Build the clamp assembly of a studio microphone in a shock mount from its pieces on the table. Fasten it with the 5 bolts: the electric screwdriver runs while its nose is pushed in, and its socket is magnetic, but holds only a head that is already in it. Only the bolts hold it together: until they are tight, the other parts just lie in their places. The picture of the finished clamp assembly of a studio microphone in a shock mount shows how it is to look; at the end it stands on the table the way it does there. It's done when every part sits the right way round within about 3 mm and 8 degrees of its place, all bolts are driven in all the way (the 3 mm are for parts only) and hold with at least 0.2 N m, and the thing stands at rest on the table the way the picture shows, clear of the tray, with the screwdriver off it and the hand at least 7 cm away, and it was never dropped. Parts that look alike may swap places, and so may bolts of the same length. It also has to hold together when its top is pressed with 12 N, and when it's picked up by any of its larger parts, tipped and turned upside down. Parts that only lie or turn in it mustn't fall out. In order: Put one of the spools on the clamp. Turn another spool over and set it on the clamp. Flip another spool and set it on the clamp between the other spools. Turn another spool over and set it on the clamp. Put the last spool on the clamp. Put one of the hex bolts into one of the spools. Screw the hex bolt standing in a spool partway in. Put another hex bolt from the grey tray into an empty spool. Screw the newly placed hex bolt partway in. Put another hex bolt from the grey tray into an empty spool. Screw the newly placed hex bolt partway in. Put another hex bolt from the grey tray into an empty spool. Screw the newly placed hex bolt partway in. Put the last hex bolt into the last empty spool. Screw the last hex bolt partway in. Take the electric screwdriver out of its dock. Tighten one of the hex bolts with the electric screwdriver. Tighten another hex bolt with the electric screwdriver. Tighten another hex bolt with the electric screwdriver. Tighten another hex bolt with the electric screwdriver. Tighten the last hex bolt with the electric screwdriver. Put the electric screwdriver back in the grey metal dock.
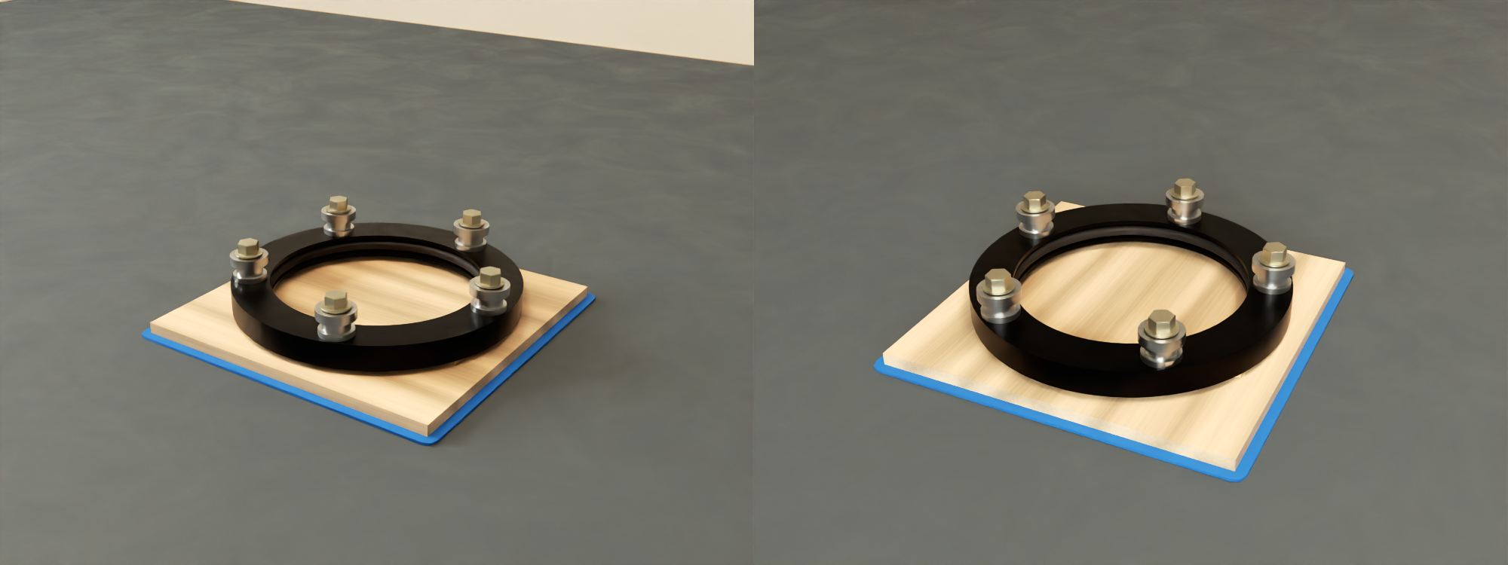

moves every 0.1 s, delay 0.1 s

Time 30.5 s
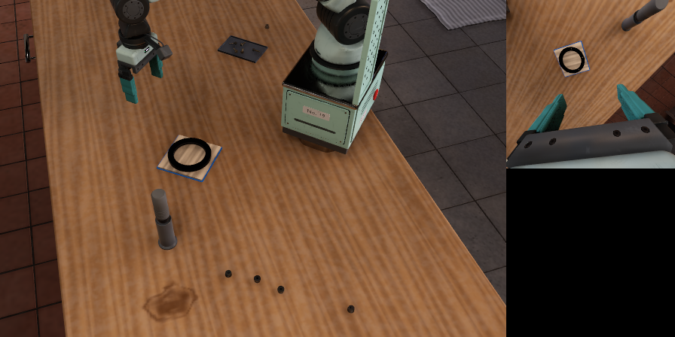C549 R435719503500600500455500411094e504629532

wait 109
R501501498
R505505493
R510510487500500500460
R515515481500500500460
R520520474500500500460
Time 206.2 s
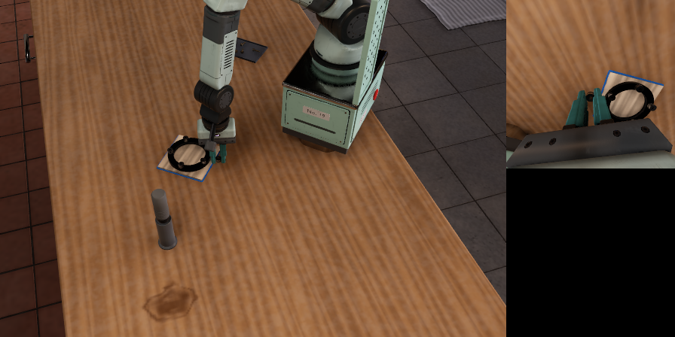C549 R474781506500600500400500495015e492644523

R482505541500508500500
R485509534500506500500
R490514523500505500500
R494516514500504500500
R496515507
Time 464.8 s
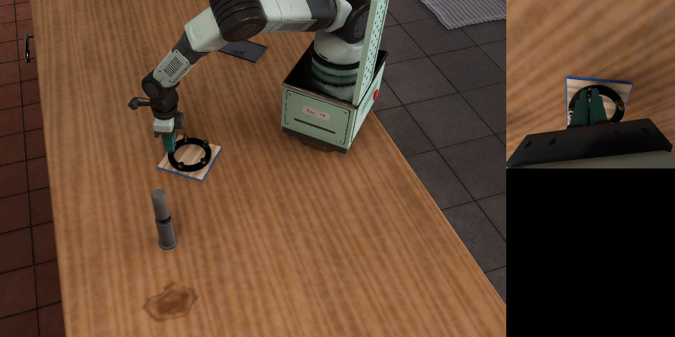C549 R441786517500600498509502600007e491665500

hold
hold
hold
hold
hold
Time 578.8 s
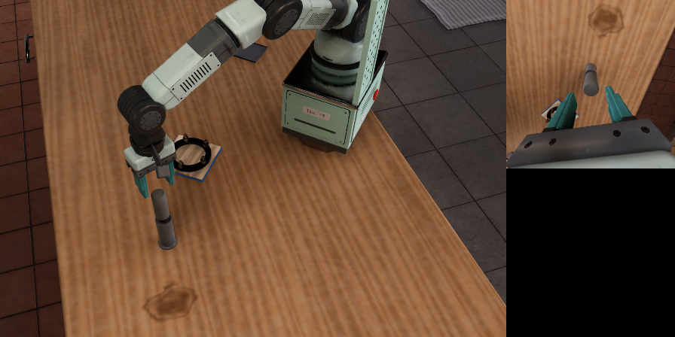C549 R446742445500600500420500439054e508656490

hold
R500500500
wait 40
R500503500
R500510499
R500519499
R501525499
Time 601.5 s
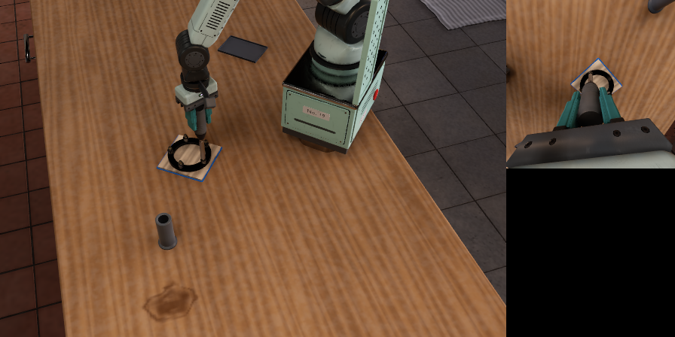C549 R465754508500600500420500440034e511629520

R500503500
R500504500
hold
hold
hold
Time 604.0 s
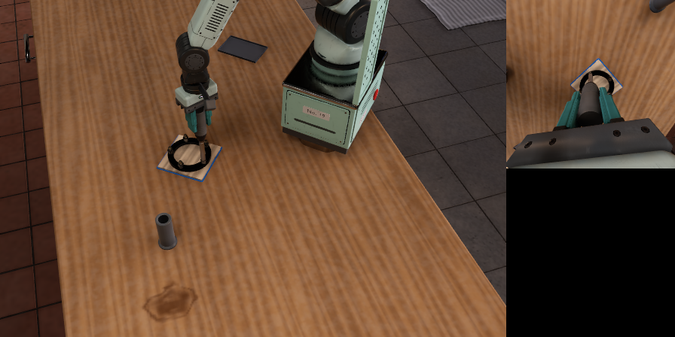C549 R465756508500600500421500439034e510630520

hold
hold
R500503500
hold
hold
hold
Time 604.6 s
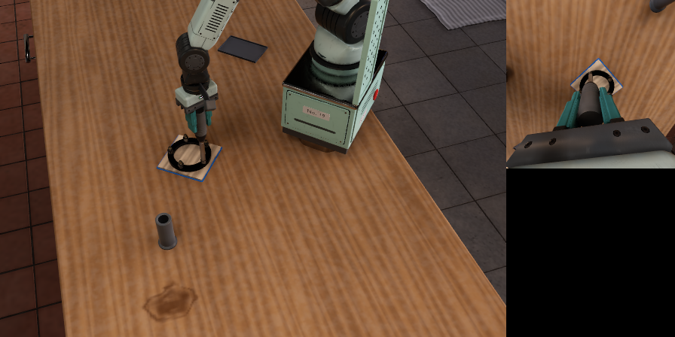C549 R465756508500600500420500440034e510630519

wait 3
Re496501504
hold
R500503500
hold
hold
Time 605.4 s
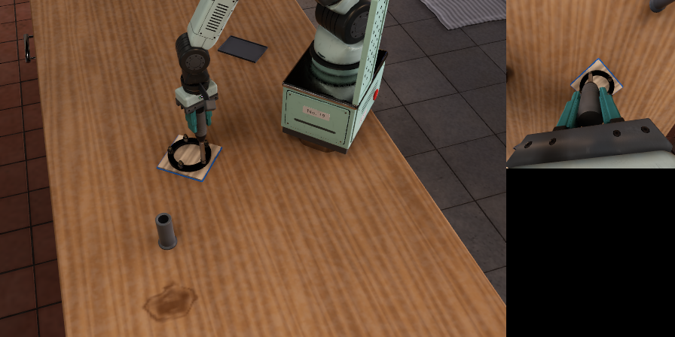C549 R465756508500600500420500440034e509630521

hold
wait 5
R500502500
R500499500
R500496500
R500497500
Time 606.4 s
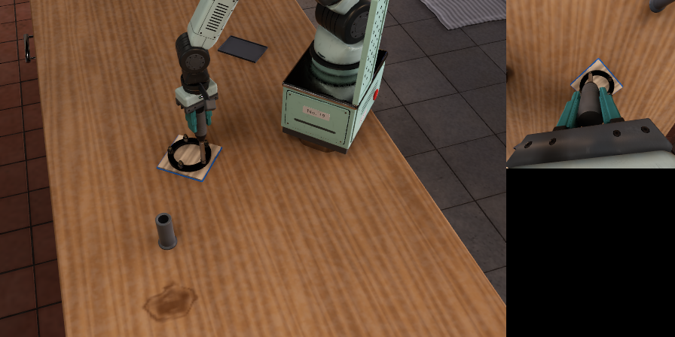C549 R465755508500600500420500440034e510629521

R500498500
R500497500
R499496499
R499496499
R500496500
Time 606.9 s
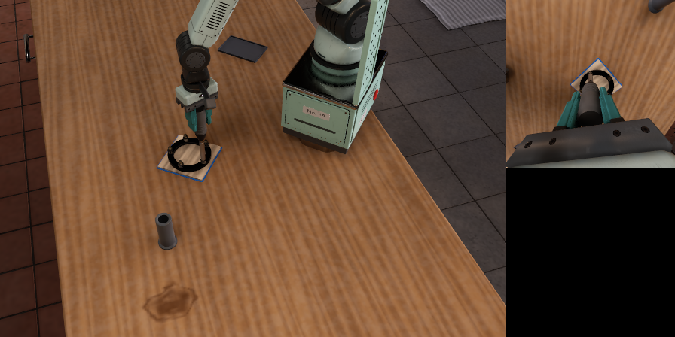C549 R465754508500600500420500440034e510629521

hold
hold
hold
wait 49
R499496500
R499491502
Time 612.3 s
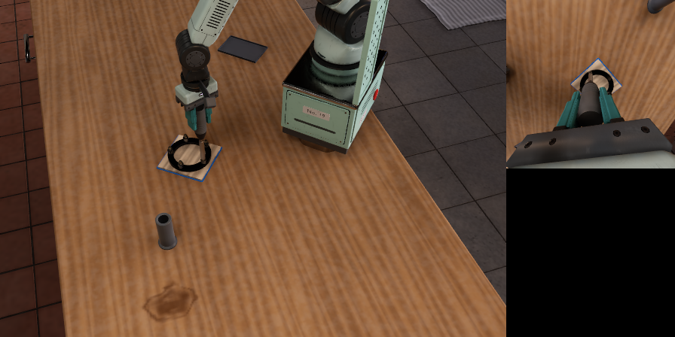C549 R465753508500600500420500440034e511628521

R500488507
R501489514
R501493522
R501497527
R501499527
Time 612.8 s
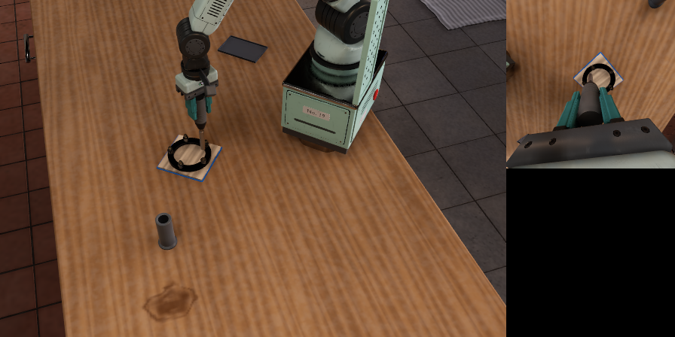C549 R465750517500600500420500440034e512625527

R501499521
R501500516
R501503510
R500503505
hold
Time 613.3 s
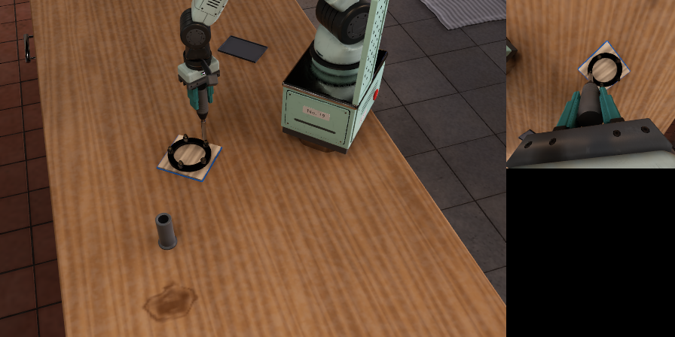C549 R465751524500600500420500440034e511625531

hold
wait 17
R501501500
R502503500
R502504500
R500504500
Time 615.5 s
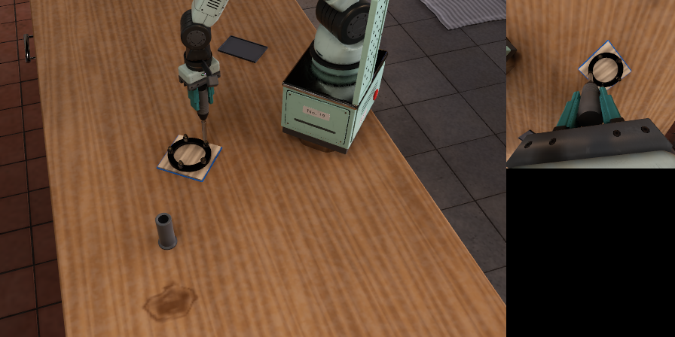C549 R466752524500600500420500440034e511625530

R500504500
R500504500
R500504500
R500504500
R500505500
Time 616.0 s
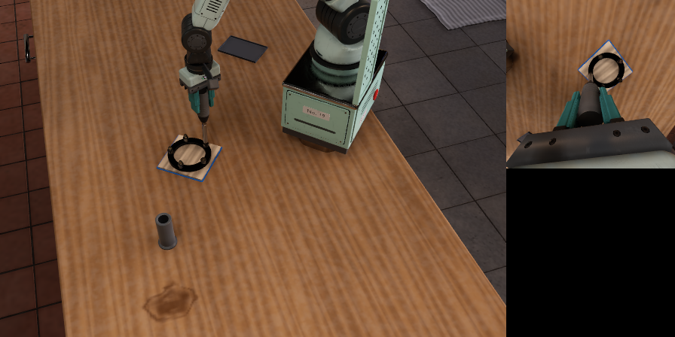C549 R466754524500600500420500440034e509626530

hold
hold
hold
R501503500
R501504500
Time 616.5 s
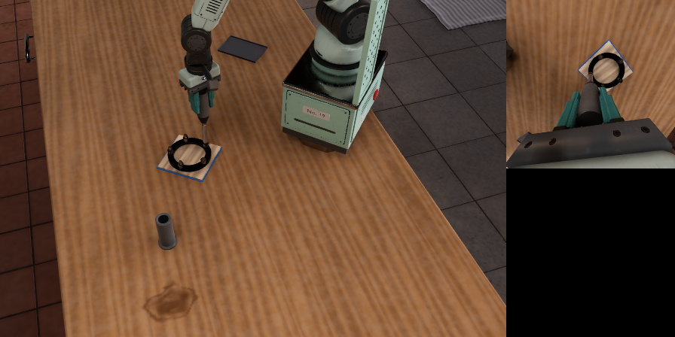C549 R466754524500600500420500440034e509626530

hold
hold
R500503500
hold
R500504500
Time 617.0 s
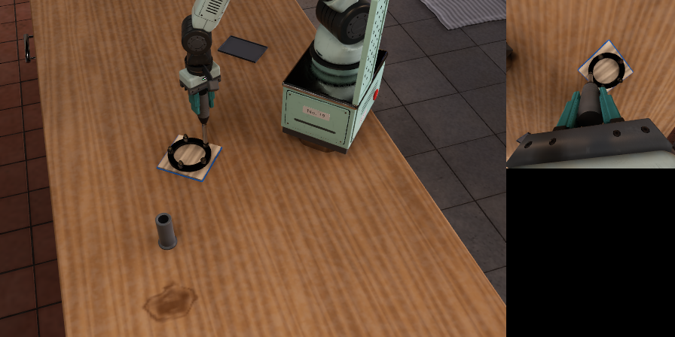C549 R466755524500600500420500440034e508627530

hold
hold
hold
hold
R501504500
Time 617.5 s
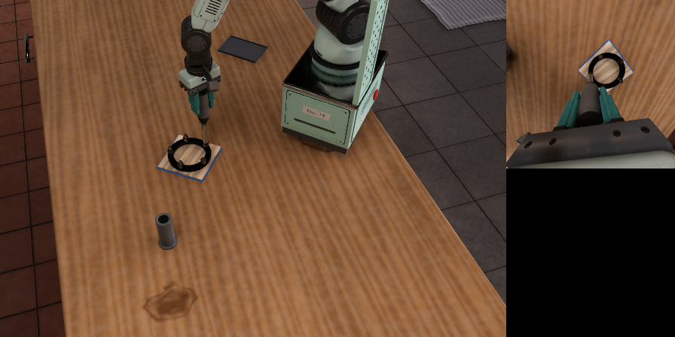C549 R465755524500600500420500440034e508627530

hold
hold
hold
hold
R500504500
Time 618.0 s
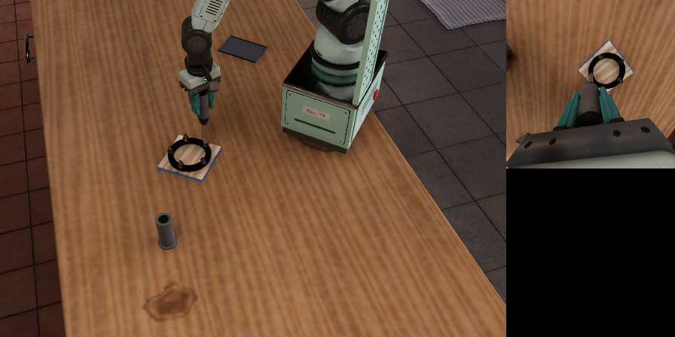C549 R466755524500600500420500440034e508627530

hold
hold
hold
hold
R501504500
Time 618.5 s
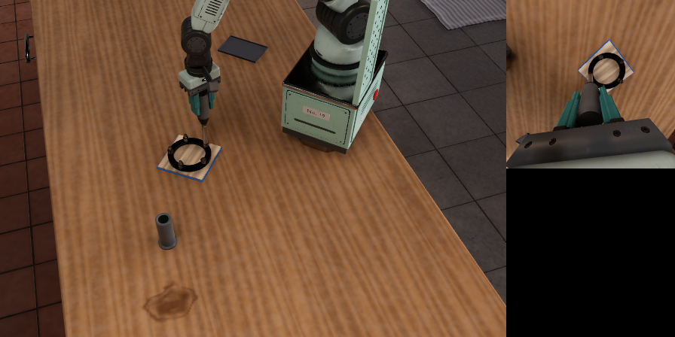C549 R465756524500600500420500440034e508627530

hold
hold
hold
R500504500
hold
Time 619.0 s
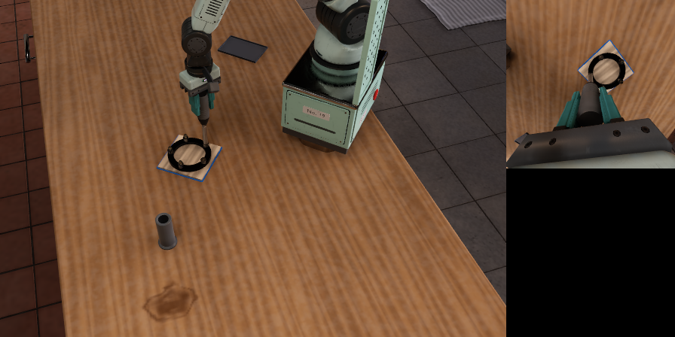C549 R466756524500600500420500440034e508627530

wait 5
R501504500
hold
hold
hold
hold
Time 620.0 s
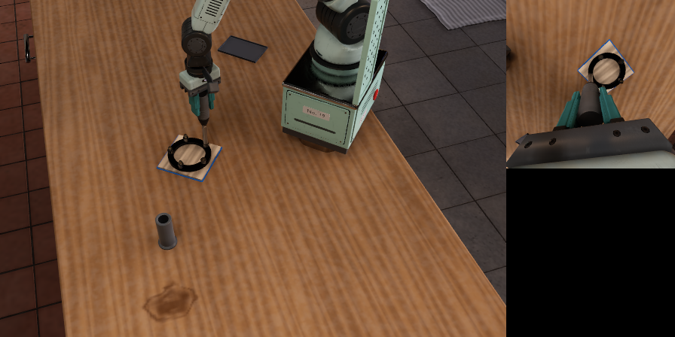C549 R466756524500600500420500440034e508627529

hold
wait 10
R500502500
R500499500
R500497500
R501498500
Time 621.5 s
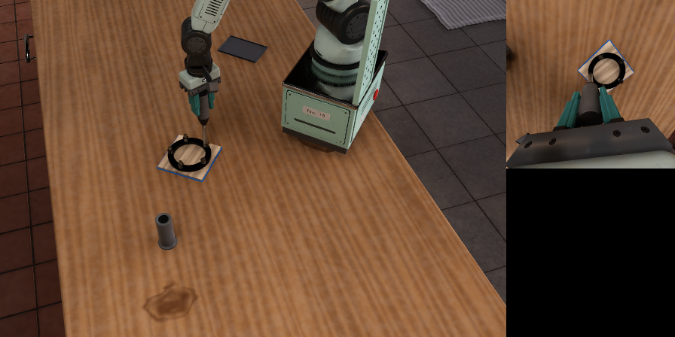C549 R465755524500600500420500440034e508627530

R501499500
R500498500
R500497500
R500496500
hold
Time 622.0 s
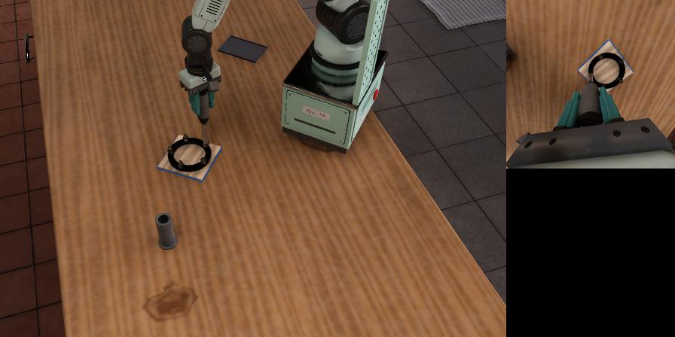C549 R466755524500600500420500440034e509627530

hold
hold
hold
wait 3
R500497500
R499492500
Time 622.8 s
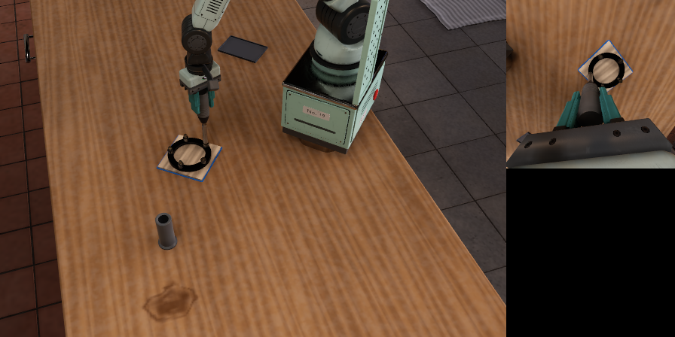C549 R466754524500600500420500440034e509626530

R495488501
R488488504
R482491508
R476494510
R475498510
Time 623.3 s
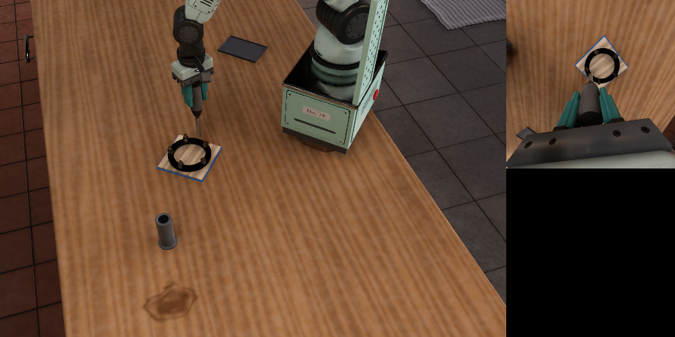C549 R459749526500600500420500440034e509626532

R477500509
R484501506
R489503504
R495503502
R498502501
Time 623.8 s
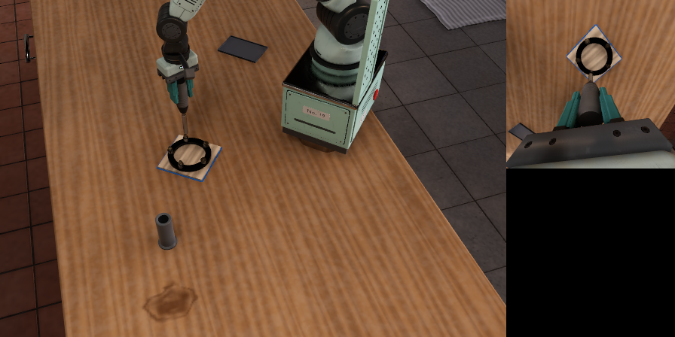C549 R451750530500600500420500440034e504629533

hold
hold
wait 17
R499501500
R499504500
R500505500
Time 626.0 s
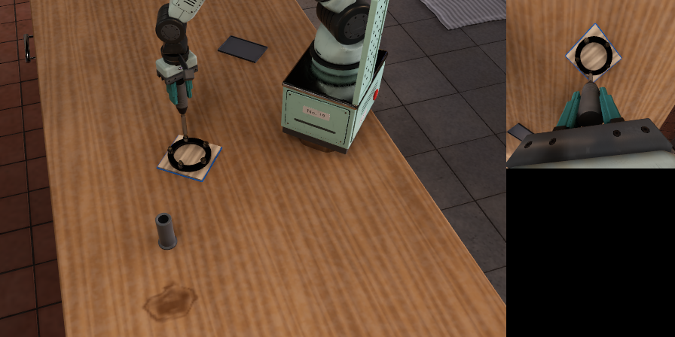C549 R451752530500600500420500440034e503630533

R500504500
R500504500
R500505500
hold
hold
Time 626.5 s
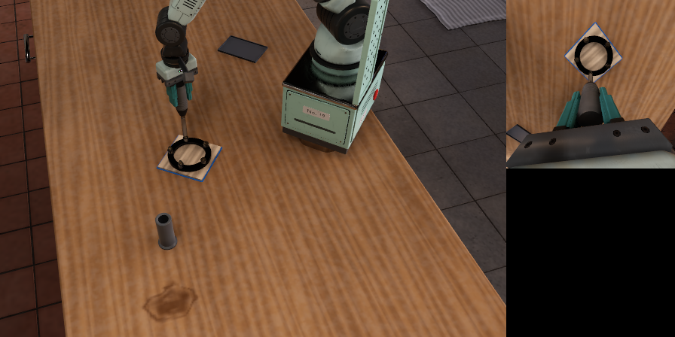C549 R451753530500600500420500440034e502631533

R501504500
hold
R500503500
hold
R500503500
